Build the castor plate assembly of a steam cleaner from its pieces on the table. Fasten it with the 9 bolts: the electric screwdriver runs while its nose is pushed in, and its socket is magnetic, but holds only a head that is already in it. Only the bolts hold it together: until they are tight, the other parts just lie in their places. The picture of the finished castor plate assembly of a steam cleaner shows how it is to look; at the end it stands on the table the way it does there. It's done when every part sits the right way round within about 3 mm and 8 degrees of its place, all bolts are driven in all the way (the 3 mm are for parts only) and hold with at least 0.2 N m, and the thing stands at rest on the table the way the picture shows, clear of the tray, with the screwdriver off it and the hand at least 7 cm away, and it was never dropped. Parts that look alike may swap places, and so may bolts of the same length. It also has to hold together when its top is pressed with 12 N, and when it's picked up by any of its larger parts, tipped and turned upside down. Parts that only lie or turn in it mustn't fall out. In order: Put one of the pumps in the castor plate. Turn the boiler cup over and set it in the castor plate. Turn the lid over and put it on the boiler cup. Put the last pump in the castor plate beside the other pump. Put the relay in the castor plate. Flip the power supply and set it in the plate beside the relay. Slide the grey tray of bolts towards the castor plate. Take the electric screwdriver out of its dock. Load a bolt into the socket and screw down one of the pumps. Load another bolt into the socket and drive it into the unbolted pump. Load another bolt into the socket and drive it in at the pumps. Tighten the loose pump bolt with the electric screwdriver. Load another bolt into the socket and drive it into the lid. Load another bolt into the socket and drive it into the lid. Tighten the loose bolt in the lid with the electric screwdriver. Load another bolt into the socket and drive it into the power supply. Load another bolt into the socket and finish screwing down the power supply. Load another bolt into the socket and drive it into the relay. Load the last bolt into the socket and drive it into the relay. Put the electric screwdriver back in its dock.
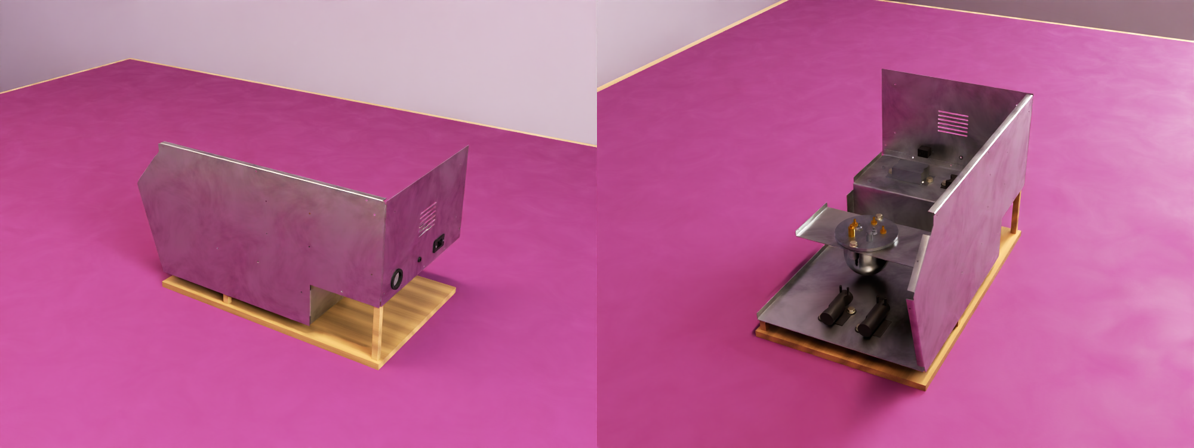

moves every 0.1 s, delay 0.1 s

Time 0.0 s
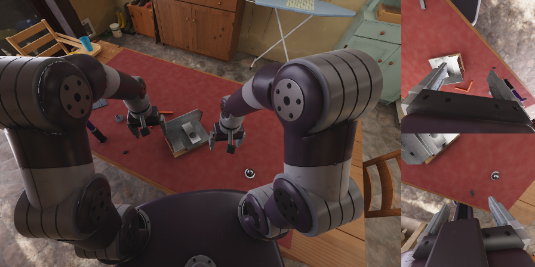C558 R527651331500600500599500513094e540539289 L456643340500600500401500487094e454540288

R500499499 L500499499
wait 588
B500501500
B502505497
B504512493
B506520488
B509528484
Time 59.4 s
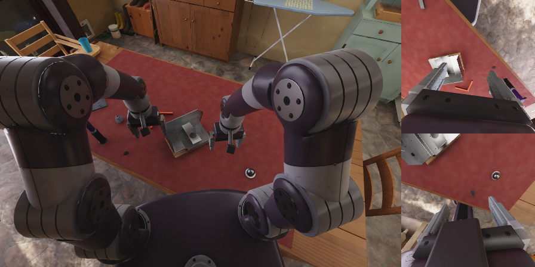C558 R526651331499600501599501513094e538539289 L455643340499600500401499487094e452540288

B512535479
B514542475
B516548471
B518553468
B520558466
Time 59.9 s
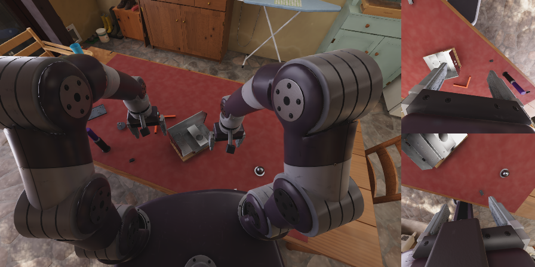C558 R526651331500600501599500513094e539539290 L455643340500600500401500487094e453540288

B522562463
B523565461
B524568459
B524569459
B524570458
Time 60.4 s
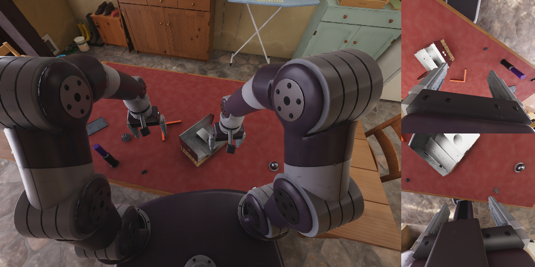C558 R527651331500600501599500513094e540539290 L456643340500600500401500487094e454540288

B524570458
B525569459
B524567460
B522564462
B521561464
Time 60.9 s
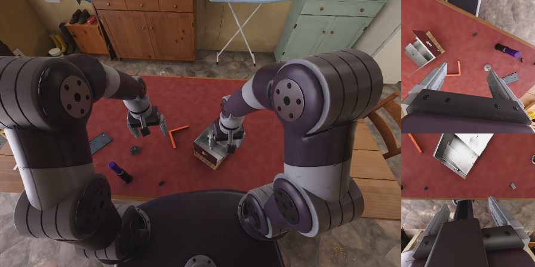C558 R527651331500600501599500513094e540539289 L456643340500600500401500487094e454540288

B519556467
B517551470
B515545473
B513539477
B511531481
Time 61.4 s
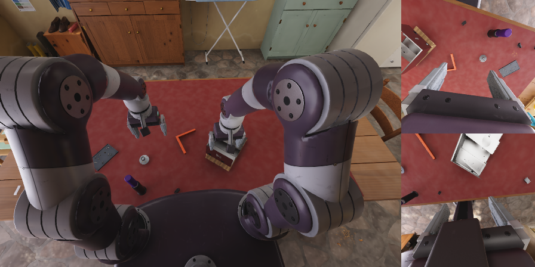C558 R527651331500600500599500513094e541539289 L456644340500600500401500487094e455540288

B508524485
B505516490
B503509495
hold
hold
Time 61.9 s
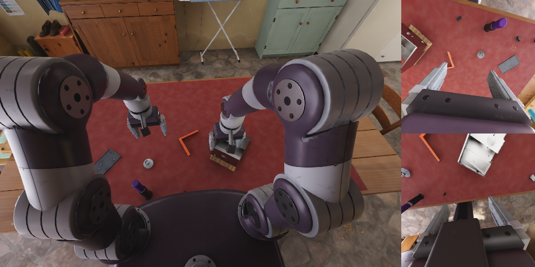C558 R527651331500600501599500513094e540539289 L456643340500600500401500487094e455540288

hold
hold
hold
hold
hold
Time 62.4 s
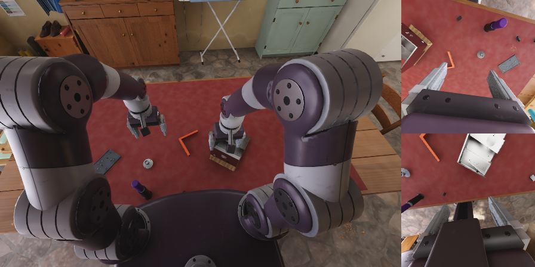C558 R527651331500600500599500513094e540539289 L456643340500600500401500487094e454540288

hold
hold
hold
hold
L500499499500500500460
L497502497500500500460
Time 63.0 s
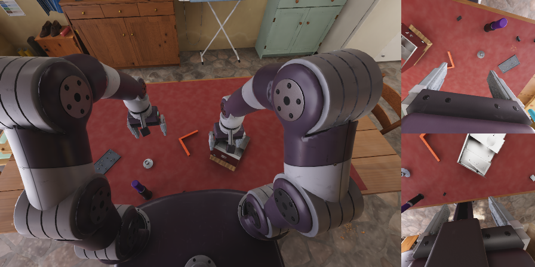C558 R527651331500600500599500513094e540539289 L456643340500600500401500487092e454540288

L492505495500501500460
L484510492500502500469
L477514489500503500500
L469520487500503500500
L463525485500504500500
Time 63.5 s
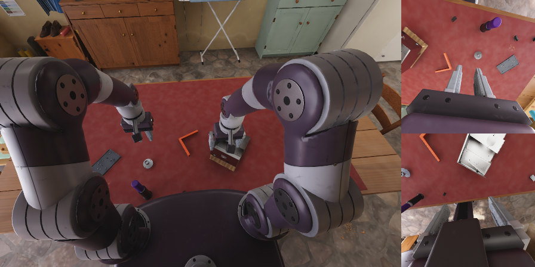C558 R527651331500600501599500513094e539539289 L446650336500600499400500491030e450541289

L459527482501505501500
L457527480501505501500
L458527480500504501500
L458527480500504501500
L459528480500505501500
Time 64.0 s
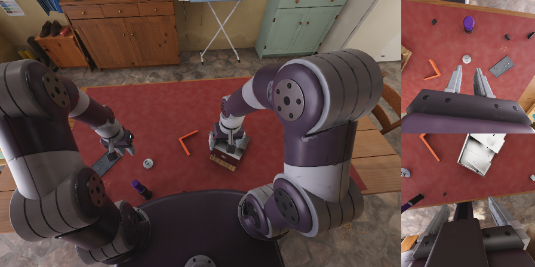C558 R527651331500600501599500513094e540539289 L425665327501600500400501499030e437547294

L460528480500505501500
L460528480500505502500
L458529480500504502500
L457530481500504502500
L457530481500505501500
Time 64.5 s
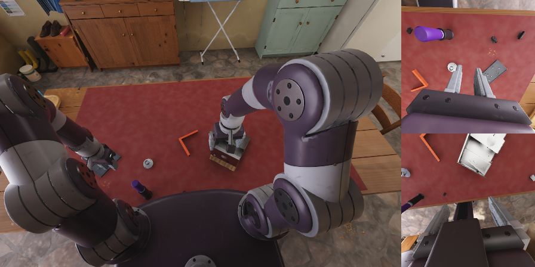C558 R527651331500600501599500513094e540539289 L404680317501600500400501507030e419558297

L458530482500505501500
L458530483500504501500
L459529483500504502500
L458527483500505502500
L458527482500505501500
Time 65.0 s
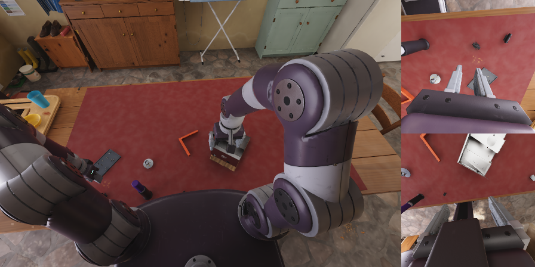C558 R527651331500600501599500513094e540539289 L382696308501600500401501516030e401573294

L459528483500505501500
L459528482500504502500
L458527481500504502500
L459527481500505501500
L461527482500505501500
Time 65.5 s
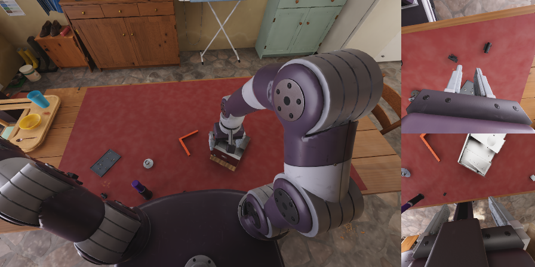C558 R527651331500600501599500513094e540539289 L361711299502600500403502524030e387590287

L466525485500504502500
L472522488500503502500
L481518492
L490513495
L497507497
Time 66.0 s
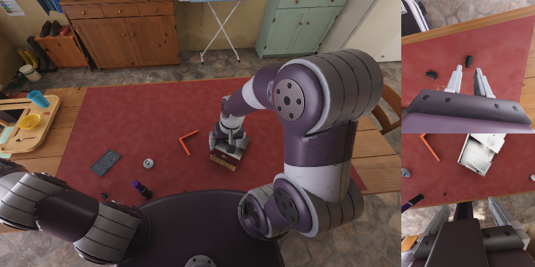C558 R527651331500600501599500513094e540539290 L348722294501600500404501528030e381605282

hold
L500499500
hold
hold
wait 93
L501499500500501500494
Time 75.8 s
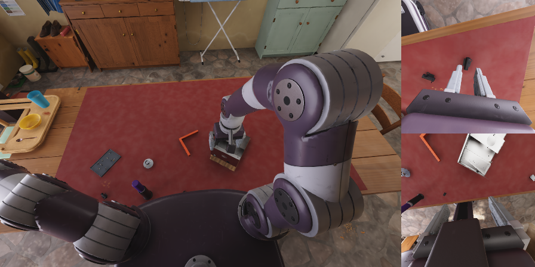C558 R527651331500600501599500513094e540539290 L348723294500600500404500528030e381605282

L502506500
L504514501501501500500
L505521501
L503522502
L503517501
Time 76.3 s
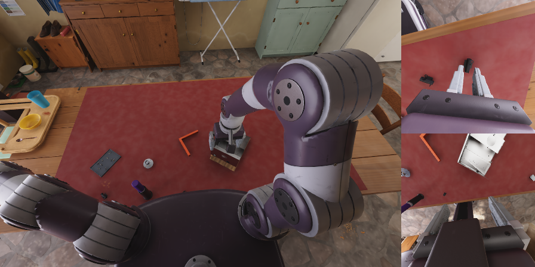C558 R527651331500600501599500513094e540539290 L349730294501600500404500530024e381613282

L502509500
hold
hold
L501499500500500500476
L501499500
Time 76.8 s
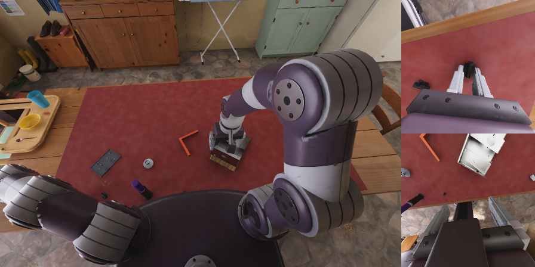C558 R527651331500600501599500513094e540539290 L349733295500600501404500529024e381615282

hold
hold
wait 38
L501497499
L500492499
L500485499
